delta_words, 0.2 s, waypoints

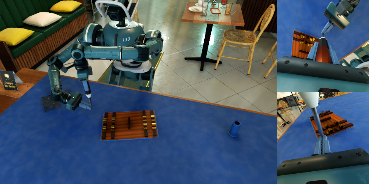R -310 832 859, 93 30 -22, -22 -2 -97, 2. L -299 673 857, 0 100 0, -18 0 98, 30. Base. Camera 1663, -2 64 76, 100 3 0

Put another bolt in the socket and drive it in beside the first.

R right 0 tipaway 0 close 2 L up 1 tipaway 0 close 30
